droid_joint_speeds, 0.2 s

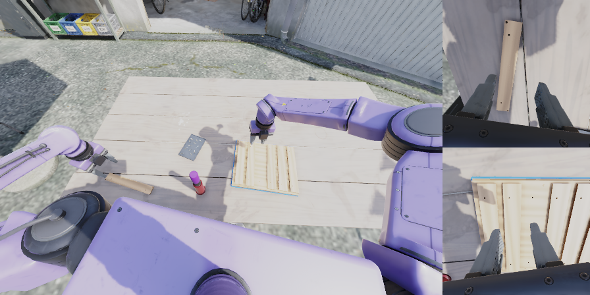R joints 106 17 54 87 90 73 24, 521 -65 886, -1 -1 -100, 26 -96 1, 41. L joints 74 126 85 126 -69 -83 -71, 242 528 899, 0 1 -100, 99 -10 0, 58. Torso joints 768. Base. Camera 117 15 1467, 49 11 -86, 22 -97 0

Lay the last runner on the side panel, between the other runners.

[-0.06, -0.07, 0.03, -0.13, 0.03, 0.03, -0.13, 0.56, -0.01, 0.07, 0.01, 0.03, 0.00, -0.01, 0.00, 0.38, 0.000, 0.000, 0.000, 0.38]
